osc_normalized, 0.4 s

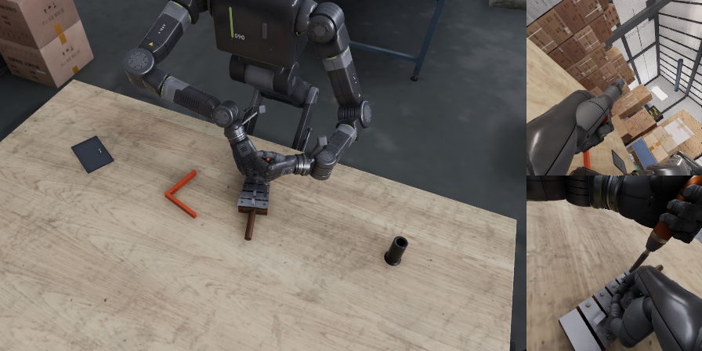R 373 161 46, -18 18 -97, 69 72 1, 0, tips 17 40 105, 20 50 107, 7 45 64, -10 42 57, -22 41 52. L 445 162 217, -8 -98 16, -99 7 -11, 0, tips 69 -94 79, 22 -33 69, 5 -29 60, -12 -28 58, -29 -50 72. Base. Camera 1167 517 1083, -58 -25 -77, -40 91 1

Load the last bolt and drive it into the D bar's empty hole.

[0.000, 0.000, 0.000, 0.000, 0.000, 0.000, 1.00, 0.000, 0.000, 0.000, 0.000, 0.000, 0.000, 0.000, 0.000, 0.000, 0.000, 0.000, 0.000, 0.000, 0.000, 0.000, -0.001, -0.005, 0.070, 0.000, 0.000, 0.000, 1.00, 0.000, 0.000, 0.000, 0.000, 0.000, 0.000, 0.000, 0.000, 0.000, 0.000, 0.000, 0.000, 0.000, 0.000, 0.000, 0.000, 0.000, 0.000]
